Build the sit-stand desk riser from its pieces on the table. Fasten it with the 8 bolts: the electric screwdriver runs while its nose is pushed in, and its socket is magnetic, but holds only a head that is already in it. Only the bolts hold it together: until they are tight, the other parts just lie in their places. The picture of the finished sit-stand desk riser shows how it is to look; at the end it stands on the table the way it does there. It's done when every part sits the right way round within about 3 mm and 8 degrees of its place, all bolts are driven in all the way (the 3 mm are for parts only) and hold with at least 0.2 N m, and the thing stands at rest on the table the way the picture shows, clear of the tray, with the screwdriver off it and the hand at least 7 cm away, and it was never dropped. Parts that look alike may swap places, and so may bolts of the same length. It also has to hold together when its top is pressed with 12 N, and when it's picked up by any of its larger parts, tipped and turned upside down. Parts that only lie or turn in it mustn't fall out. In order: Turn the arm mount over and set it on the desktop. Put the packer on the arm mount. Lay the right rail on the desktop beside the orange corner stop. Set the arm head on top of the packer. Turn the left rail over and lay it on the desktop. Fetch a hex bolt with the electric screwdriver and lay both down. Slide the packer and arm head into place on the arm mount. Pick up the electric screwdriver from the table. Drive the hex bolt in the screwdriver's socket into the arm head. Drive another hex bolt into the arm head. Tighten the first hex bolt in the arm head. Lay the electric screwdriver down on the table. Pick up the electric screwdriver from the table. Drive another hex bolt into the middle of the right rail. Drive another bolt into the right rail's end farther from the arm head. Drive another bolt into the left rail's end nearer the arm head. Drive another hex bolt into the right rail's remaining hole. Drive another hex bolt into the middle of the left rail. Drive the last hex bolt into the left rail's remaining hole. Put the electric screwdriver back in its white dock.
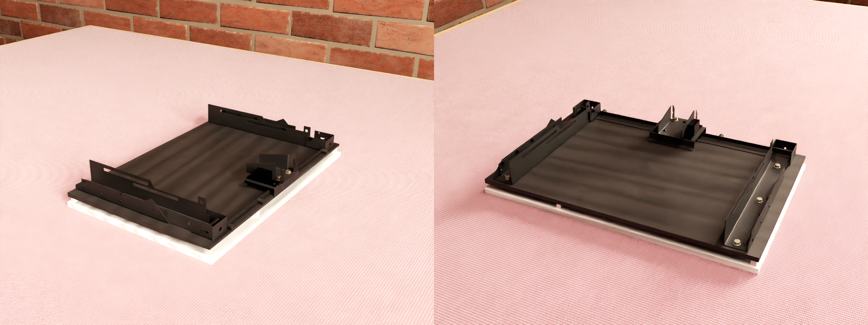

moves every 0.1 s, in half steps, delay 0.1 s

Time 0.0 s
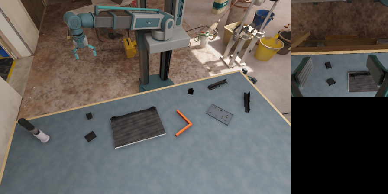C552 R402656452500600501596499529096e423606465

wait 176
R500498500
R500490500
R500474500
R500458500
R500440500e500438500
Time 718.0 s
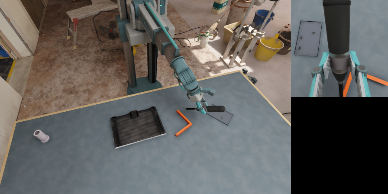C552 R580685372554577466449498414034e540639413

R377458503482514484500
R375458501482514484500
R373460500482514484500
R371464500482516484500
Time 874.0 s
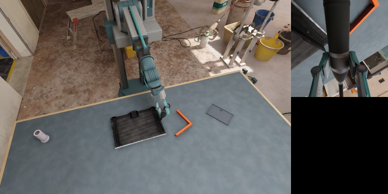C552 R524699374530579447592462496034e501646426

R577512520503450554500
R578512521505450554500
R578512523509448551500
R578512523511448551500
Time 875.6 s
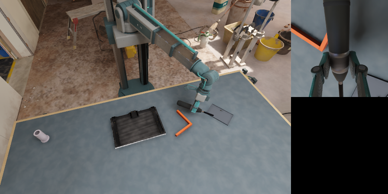C552 R570706384479596483530523593034e569647415

R575516520536444529500
R569516519536448525500
R553522517527462518500
R534528511518478510500
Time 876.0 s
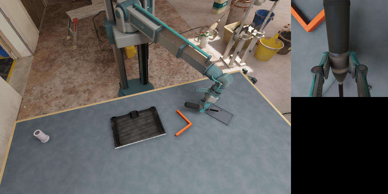C552 R582708386467594493497506600034e586650411

R517526508509490505500
hold
hold
hold
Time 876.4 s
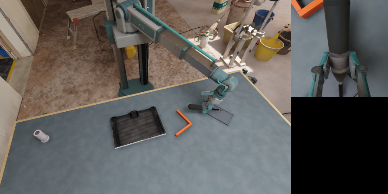C552 R586713387464593497487498599034e592655410

hold
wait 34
R504496501
R508496503500498502500
R515494508498496502500
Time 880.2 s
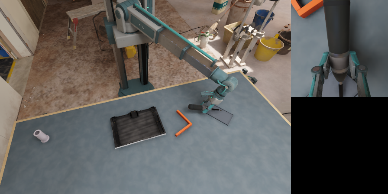C552 R587713388463593497487498599034e593655410

R522494511498494502500
R524498513
R523504509
R516508502500498500500
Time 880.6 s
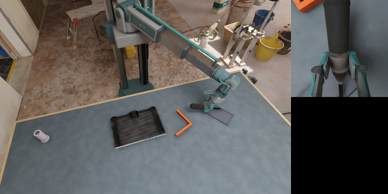C552 R590712389463593495484499599034e595655411

R511506494
R504502487500496500500
R502498486500494500500
R500498484500492502500
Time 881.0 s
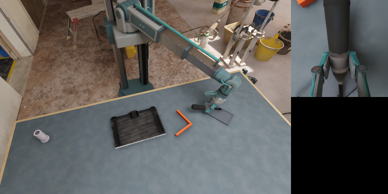C552 R592714388463593495482499598034e597656411

R500500486500490502500
R500500484500488502500
R502500484500488500500
R502498484500490500500
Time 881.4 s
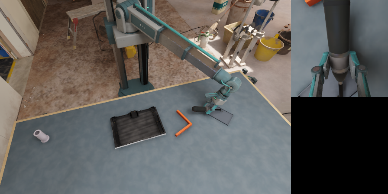C552 R592714385463593493478498597034e597656410

R502498486500490500500
R500498488500492500500
R499498490500492500500
R499496490498494500500
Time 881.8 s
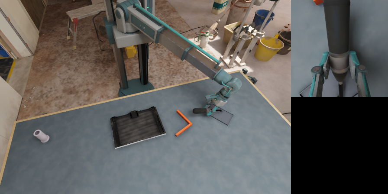C552 R592714383464593491473498596034e597656408

R499496490498494500500
R495492493
R488490498500500500500
R483488508500514500500
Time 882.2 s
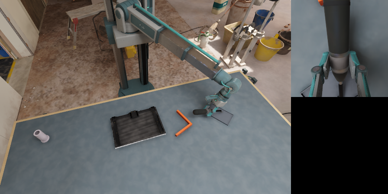C552 R592714382464593490470499595034e597656408

R479488521500528500500
R480490529500540500500
R480494533500544502500
R484496529500538502500
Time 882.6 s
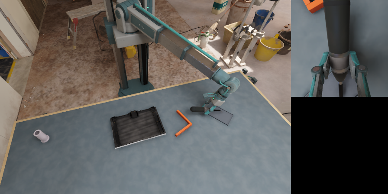C552 R588713385463593495484499599034e594655408

R489498522500530502500
R494498513
R497498506500510500500
hold
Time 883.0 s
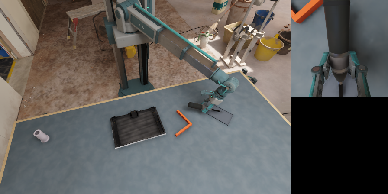C552 R586712389463593501499499600034e593655408

hold
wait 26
R505500503500502502500
R511504505500504502500
R515506506
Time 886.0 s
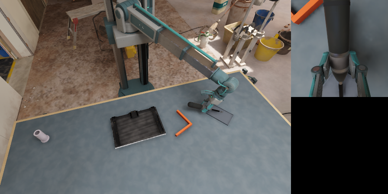C552 R586713389463593501501499600034e593655408

R519508505500504500500
R523506503
R526504500
R532500500
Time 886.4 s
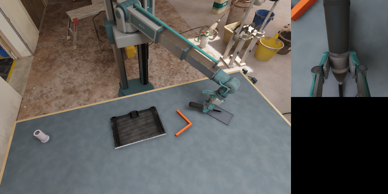C552 R589714390463593502503499600034e595656408

R536498501
R536498501
R532498498
R528496498500504502500
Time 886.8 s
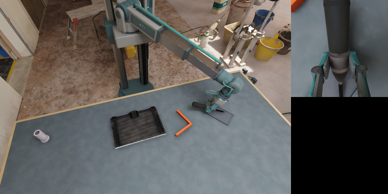C552 R594714390463593502503499600034e600656408

R526496496500508502500
R525498494500508502500
R527498488
R530498484
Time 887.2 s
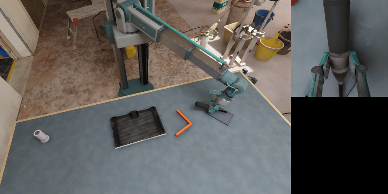C552 R598714389463593504506499600034e604656407

R531498479
R530498482
R520498485
R513498490
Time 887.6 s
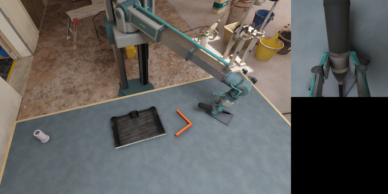C552 R603714387463593504507499600034e609657403

hold
hold
R500500498500502500500
hold
